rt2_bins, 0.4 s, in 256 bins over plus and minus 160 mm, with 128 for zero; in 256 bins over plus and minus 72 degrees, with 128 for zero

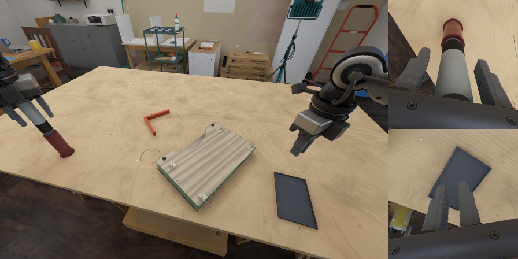R 400 -251 159, 0 0 -100, 51 -86 0, 14. L 464 528 173, 1 1 -100, 71 -71 0, 58. Base. Head 4 42. Camera 123 6 460, 74 5 -67, 7 -100 0

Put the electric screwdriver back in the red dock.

0 128 128 128 128 128 128 224 128 128 137 128 128 128 111 128 128 128 128 128
